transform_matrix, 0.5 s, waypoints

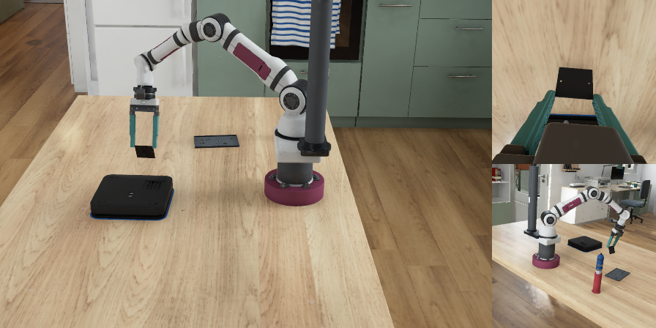R 450 -166 79, 3 30 -95, -99 10 0, 56. Camera 144 1802 893, 0 -91 -41, -100 0 1
matrix: -0.098 -0.995 0.027 0.450 -0.949 0.102 0.299 -0.166 -0.301 0.003 -0.954 0.079; gripper: 0.056

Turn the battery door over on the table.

matrix: -0.253 -0.937 0.240 0.491 -0.628 0.348 0.696 -0.128 -0.736 0.025 -0.677 0.082; gripper: 0.050
